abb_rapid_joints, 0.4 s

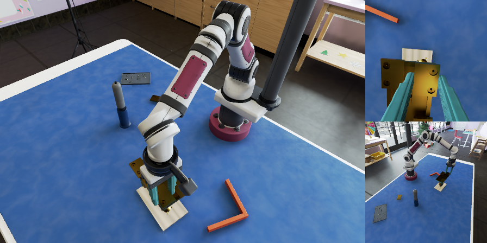R joints -11 36 79 -22 76 90, 460 90 179, 1 0 -100, 98 -18 1, 37. Camera 628 296 724, -51 -46 -73, -68 73 2
MoveAbsJ [-11.2,36.2,79.0,-21.7,76.1,90.3], vmax, fine, tool0;
g_MoveTo 36.9;

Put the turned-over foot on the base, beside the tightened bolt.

MoveAbsJ [-10.9,37.4,79.9,-20.8,73.5,91.0], vmax, fine, tool0;
g_MoveTo 27.5;
